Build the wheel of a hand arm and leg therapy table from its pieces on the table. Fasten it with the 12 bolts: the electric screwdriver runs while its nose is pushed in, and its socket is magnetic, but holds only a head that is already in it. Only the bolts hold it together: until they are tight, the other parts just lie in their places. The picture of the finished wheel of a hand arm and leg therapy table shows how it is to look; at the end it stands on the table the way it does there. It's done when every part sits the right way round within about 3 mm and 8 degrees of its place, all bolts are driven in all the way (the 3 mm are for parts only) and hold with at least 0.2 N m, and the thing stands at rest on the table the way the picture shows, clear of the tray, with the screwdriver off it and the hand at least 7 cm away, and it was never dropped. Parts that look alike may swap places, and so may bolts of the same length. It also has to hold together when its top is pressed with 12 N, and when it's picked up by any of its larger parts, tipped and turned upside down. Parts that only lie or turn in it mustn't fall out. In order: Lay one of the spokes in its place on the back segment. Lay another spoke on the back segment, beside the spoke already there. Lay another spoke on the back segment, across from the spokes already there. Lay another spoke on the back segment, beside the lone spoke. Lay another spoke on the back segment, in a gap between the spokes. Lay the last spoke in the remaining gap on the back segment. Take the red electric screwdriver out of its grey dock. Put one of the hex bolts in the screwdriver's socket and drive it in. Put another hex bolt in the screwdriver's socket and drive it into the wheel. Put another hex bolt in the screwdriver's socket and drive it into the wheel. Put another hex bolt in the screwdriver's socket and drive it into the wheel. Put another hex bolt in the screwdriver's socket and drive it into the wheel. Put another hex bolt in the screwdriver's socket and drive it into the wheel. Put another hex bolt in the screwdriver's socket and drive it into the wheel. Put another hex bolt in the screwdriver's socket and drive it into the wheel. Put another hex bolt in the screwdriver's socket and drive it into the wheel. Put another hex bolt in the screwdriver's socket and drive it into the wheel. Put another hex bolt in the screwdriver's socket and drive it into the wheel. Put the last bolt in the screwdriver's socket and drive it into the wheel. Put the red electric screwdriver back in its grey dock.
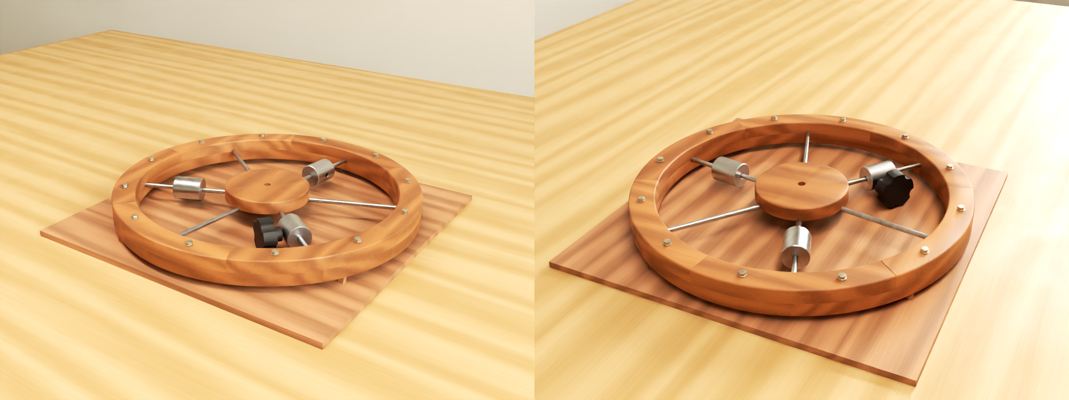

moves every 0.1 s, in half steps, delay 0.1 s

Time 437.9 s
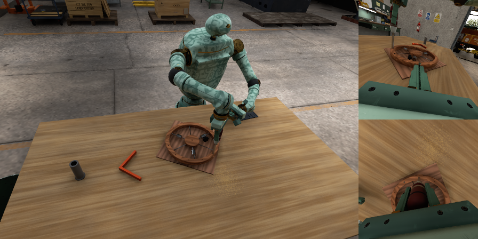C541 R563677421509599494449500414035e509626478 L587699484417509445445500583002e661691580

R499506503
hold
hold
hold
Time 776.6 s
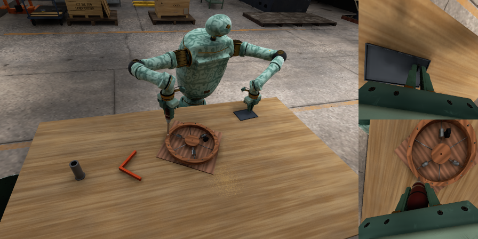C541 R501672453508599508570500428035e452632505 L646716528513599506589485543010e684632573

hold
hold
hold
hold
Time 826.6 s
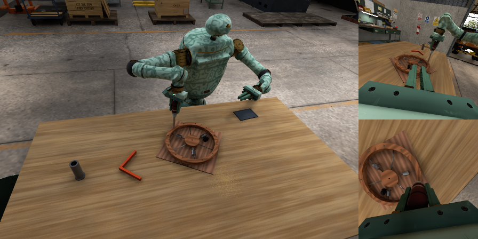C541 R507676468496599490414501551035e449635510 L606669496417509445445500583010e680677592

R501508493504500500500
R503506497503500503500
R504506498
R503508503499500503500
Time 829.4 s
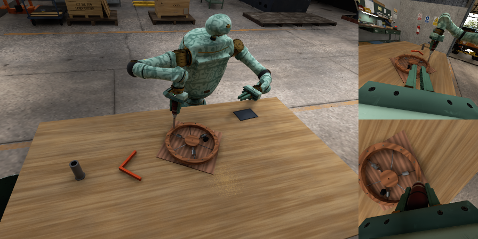C541 R508677468494599491414500551035e449635508 L606669496417509445445500583010e680677592

hold
hold
hold
hold
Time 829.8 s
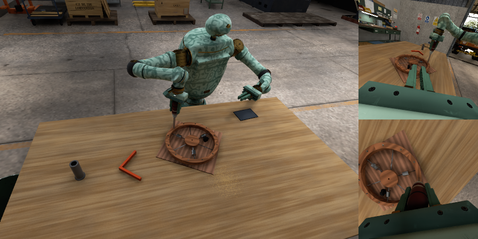C541 R508677468494599491414499551035e449635508 L606669496417509445445500583010e680677592

hold
R499506503
hold
hold
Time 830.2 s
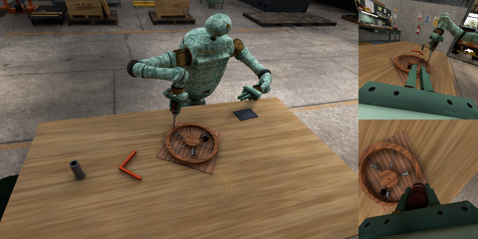C541 R508677468494599491414500551035e449635509 L606669496417509445445500583010e680677592

hold
hold
hold
R500506500
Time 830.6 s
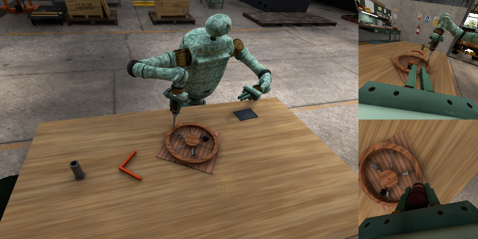C541 R508677468494599491414500551035e449635509 L606669496417509445445500583010e680677592

hold
hold
hold
R500506500
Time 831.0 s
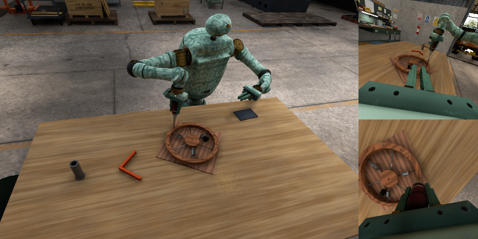C541 R508677468494599491414499551035e449635508 L606669496417509445445500583010e680677592

R499508498
hold
R498506501
hold
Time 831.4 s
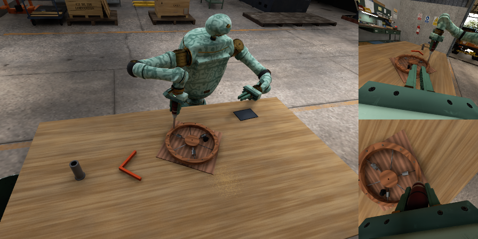C541 R508677468494599491414499551035e449635508 L606669496417509445445500583010e680677592

hold
hold
hold
hold
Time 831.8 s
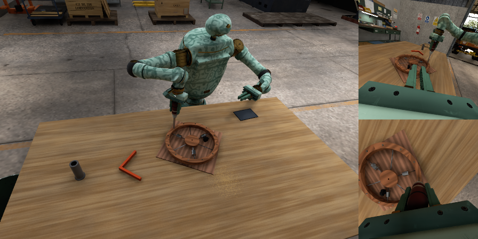C541 R508677468494599491414500551035e449635509 L606669496417509445445500583010e680677592

hold
hold
hold
hold
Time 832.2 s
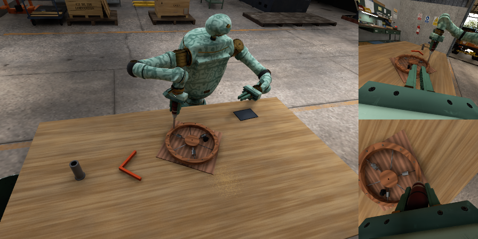C541 R508677468494599491414500551035e449635509 L606669496417509445445500583010e680677592

hold
hold
hold
hold
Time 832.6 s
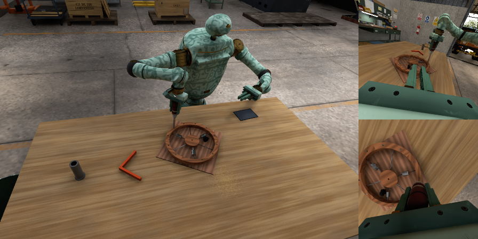C541 R508678468494599491414500551035e449635509 L606669496417509445445500583010e680677592

hold
hold
hold
hold
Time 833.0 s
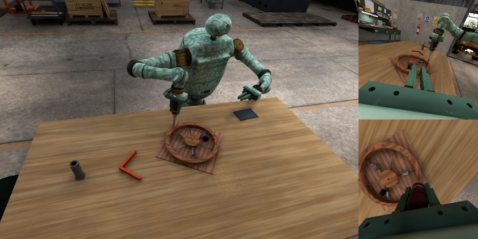C541 R508678468494599491414500551035e449635509 L606669496417509445445500583010e680677592

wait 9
R498498501500498500500
R498492501500496500500
R498490501500496500500
R498486501498496501500
hold
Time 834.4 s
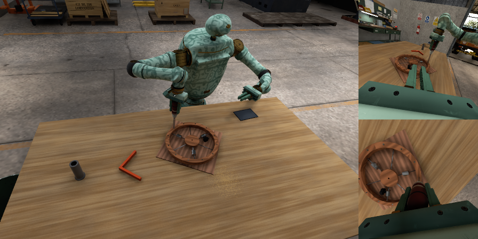C541 R508677468495599491413500549035e449635509 L606669496417509445445500583010e680677592

R501494502500498500500
R501498502
hold
hold
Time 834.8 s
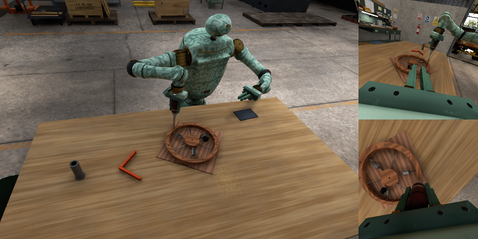C541 R508675468495599491412500548035e449634509 L606669496417509445445500583010e680677592

hold
R500494500
R498486495
R491480484
R482482466500504500500
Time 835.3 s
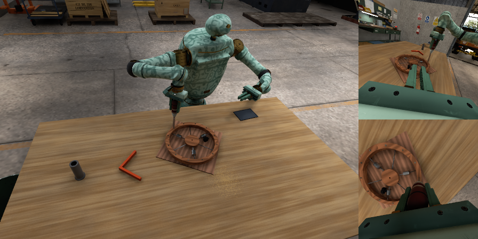C541 R507674467495599491412500548035e449634509 L606669496417509445445500583010e680677592

R474490453
R472498447498504501500
R474504453498504501500
R483504468
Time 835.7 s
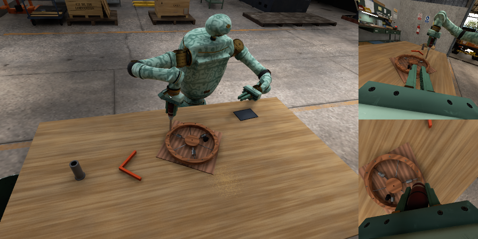C541 R501673455494599491414500551035e451634507 L606669496417509445445500583010e680677592

R491502480
hold
hold
hold
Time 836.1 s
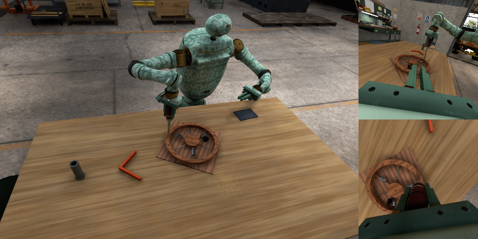C541 R500674453494599491414500551035e451634506 L606669496417509445445500583010e680677592

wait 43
R500498500
R498500496
R496502495
R496504495
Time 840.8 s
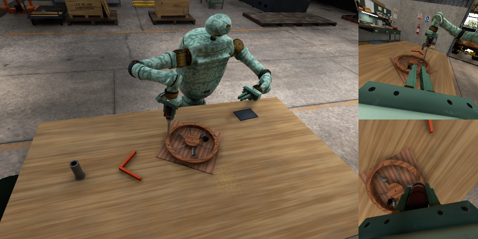C541 R500674452494599491414500551035e451634506 L606669496417509445445500583010e680677592

R497504497
R500502500
R501502502
R501502502
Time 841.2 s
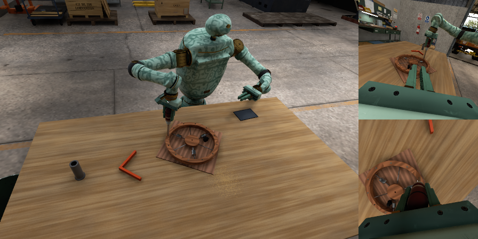C541 R500676451494599491414500551035e451634506 L606669496417509445445500583010e680677592

R501504502
R501506502
R499506503
R499506503
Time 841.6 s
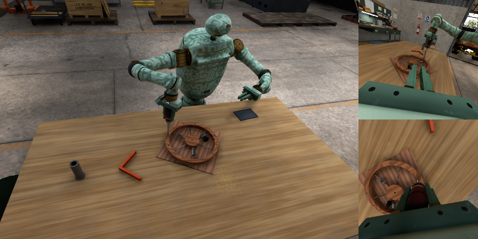C541 R500677451494599491414500551035e451634506 L606669496417509445445500583010e680677592

R500510500
R500508500
hold
hold
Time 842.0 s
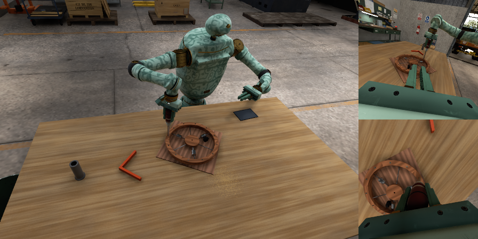C541 R500678451494599491413500550035e451634506 L606669496417509445445500583010e680677592

hold
hold
hold
R498498501500498500500
R498492501500496500500
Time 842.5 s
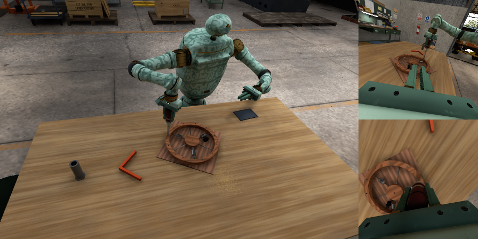C541 R500677451494599491414500551035e451634506 L606669496417509445445500583010e680677592

R498488501502496499500
R498484501500496500500
R501484502
R501492502
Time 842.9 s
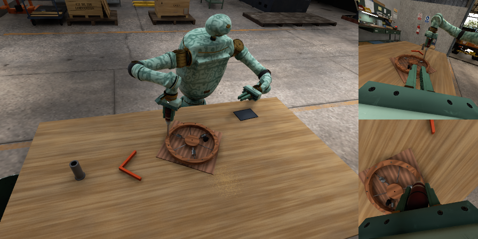C541 R500675451495599491412500548035e451634506 L606669496417509445445500583010e680677592

hold
hold
hold
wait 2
R502492499
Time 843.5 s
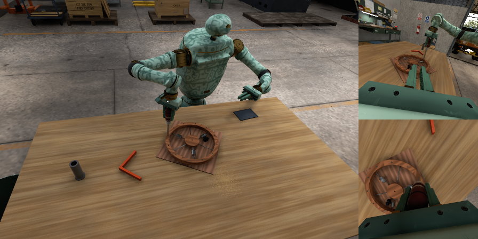C541 R500675451495599491412500548035e451634506 L606669496417509445445500583010e680677592

R501484493
R503478479
R503480459500504500500
R505488443
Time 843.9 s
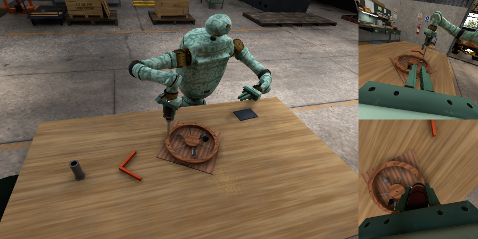C541 R500672448495599491412500548035e453633504 L606669496417509445445500583010e680677592

R504498437500504500500e533484467
R504504446497504499500
R504506465
R503504483
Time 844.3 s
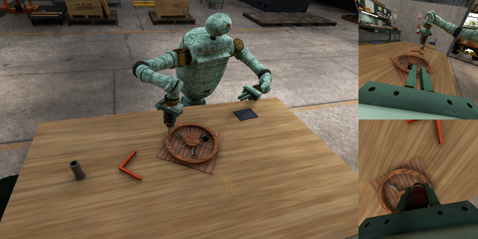C541 R501672435495599491414500551035e460630497 L606669496417509445445500583010e680676592

hold
R500496500500500500500
hold
hold
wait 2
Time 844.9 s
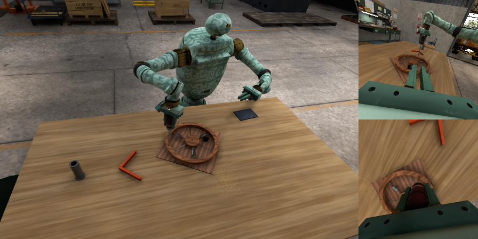C541 R501673434495599491414500551035e461630496 L606669496417509445445500583010e680676592

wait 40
R498498501
R497502499
R497506497
R497506497
R497506497
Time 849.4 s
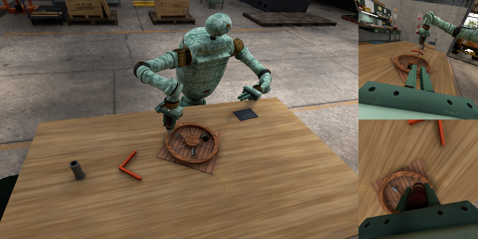C541 R501675433495599491414500551035e461631496 L606669496417509445445500583010e680676592

R497504499
R498502501
R500502500
R500504500
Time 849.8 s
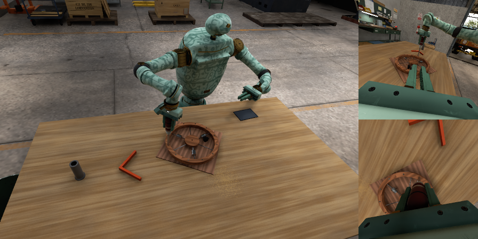C541 R500676433495599491414500551035e461631496 L606669496417509445445500583010e680676592

R500506500
R500510500
R498514501
R498512501
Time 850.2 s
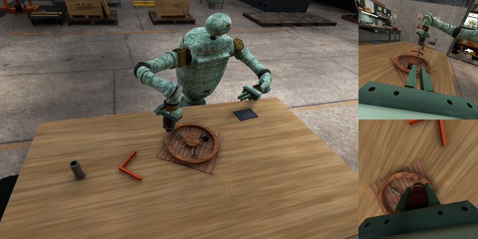C541 R501677432495599491414500551035e461631496 L606669496417509445445500583010e680676592

R498510501
hold
hold
hold
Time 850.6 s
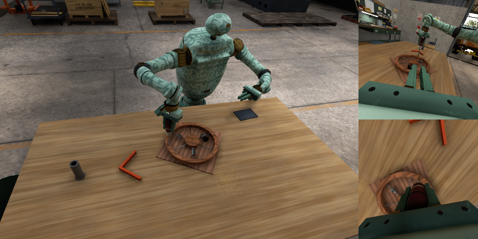C541 R501678433495599491414500551035e461632496 L606669496417509445445500583010e680677592

hold
R498504501
R498500501500498500500
R498496501500496500500
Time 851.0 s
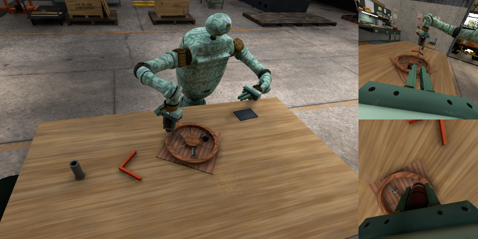C541 R501677433495599491414500550035e461631496 L606669496417509445445500583010e680677592

R498492501500496500500
R499488503500496500500
hold
hold
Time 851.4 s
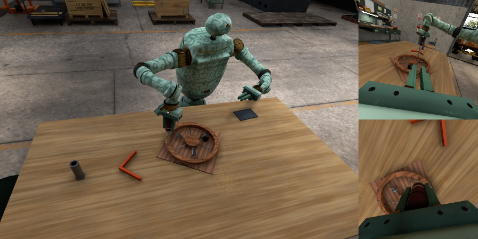C541 R500676433496599491412500548035e461631496 L606669496417509445445500583010e680677592

R500496500
hold
hold
hold
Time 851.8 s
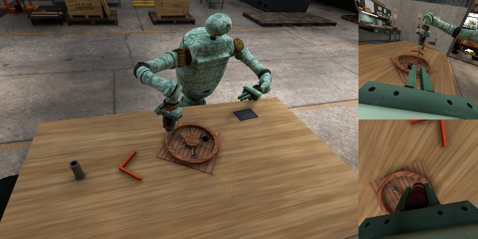C541 R500676433495599491412500548035e461631496 L606669496417509445445500583010e680676592

hold
R503494501
R504486498
R510478489
R523480470498502501500
R535486456498504501500
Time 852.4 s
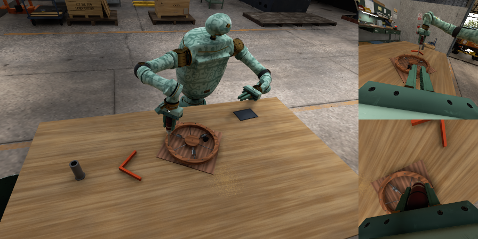C541 R502673431495599491412500548035e465629493 L606669496417509445445500583010e680676592

R541496450500504500500
R538502454500504500500
R527506468
R514504483e521494488
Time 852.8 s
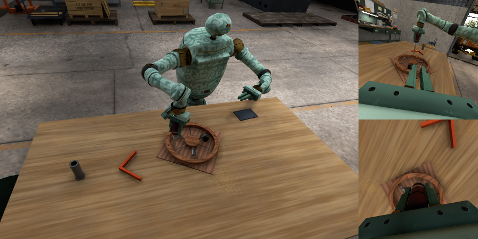C541 R511673420495600492414500551035e476628486 L606669496417509445445500583010e680676592

R506500493
hold
hold
hold
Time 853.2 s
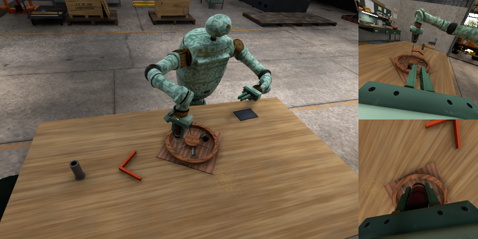C541 R512674418495599491414500551035e477628485 L606669496417509445445500583010e681677591

hold
hold
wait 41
R498498501
R495500498
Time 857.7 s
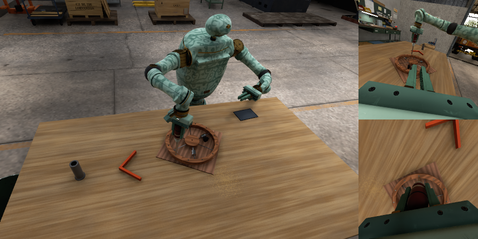C541 R512674419495599491414500551035e477628485 L606669496417509445445500583010e681677591

R494500496
R495500498
R497502499
R498502501
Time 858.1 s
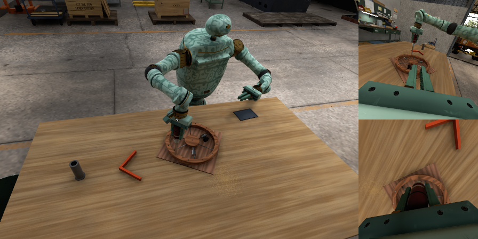C541 R511675418495599491414500551035e478628485 L606669496417509445445500583010e681677591

R500502500
R500502500
R500504500
R498506501
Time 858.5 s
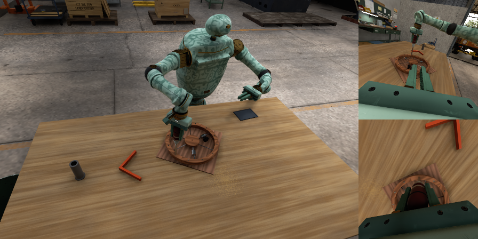C541 R511676417495599491414500551035e478629485 L606669496417509445445500583010e681677591

R498510501
R500512500
R500510500
hold
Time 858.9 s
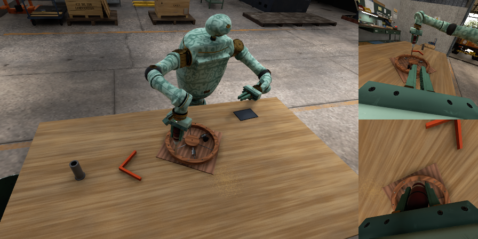C541 R511677417495599491414501551035e478629485 L606669496417509445445500583010e680677592

R498508501
hold
hold
hold
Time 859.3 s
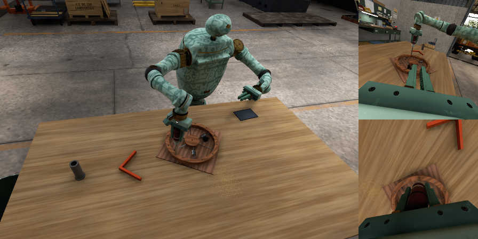C541 R511677417495599490414500550035e478629485 L606669496417509445445500583010e680677591

R498504501
R498498501500498500500
R501492502500496500500
R501490502500494500500
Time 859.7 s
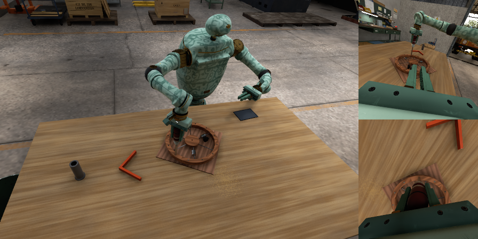C541 R511677417495599491413500550035e478629485 L606669496417509445445500583010e681677591

R500488500
R501488502
R501492502
hold
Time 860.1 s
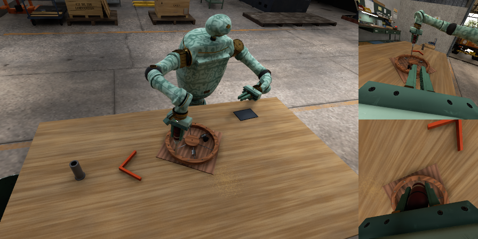C541 R511676417495599490412500548035e478628485 L606669496417509445445500583010e681677591

hold
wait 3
R503494501
R507486501
R517480499500496500500
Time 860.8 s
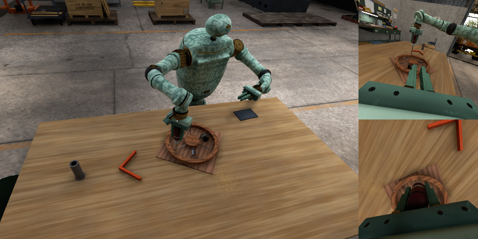C541 R511675417495599491412500548035e478628485 L606669496417509445445500583010e681677591

R534480498500492500500
R556484492500490500500
R575492486498486501500
R585500483498482501500
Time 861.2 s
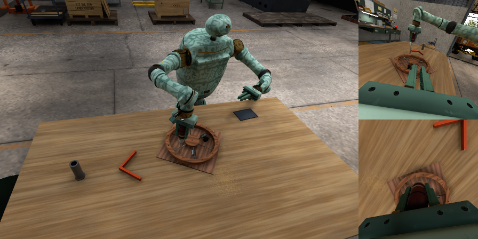C541 R519672416496599491410500544035e484626483 L606669496417509445445500583010e681677591

R589502484500480500500
R586500485500482500500
R573502491498486501500
R555502495497492499500
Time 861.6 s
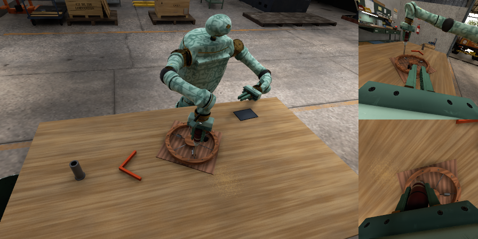C541 R537673412497599490405500531035e500626478 L606669496417509445445500583010e681677591

R533500496499496498500
R519498498
hold
hold
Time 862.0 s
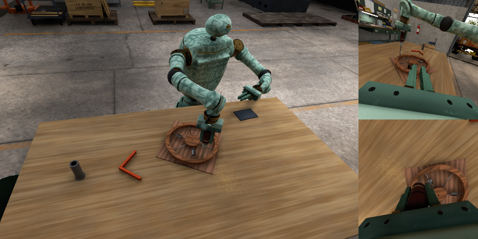C541 R546674411497599490404500527035e508626477 L606669496417509445445500583010e681677591

hold
hold
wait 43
R500498500
R499500498
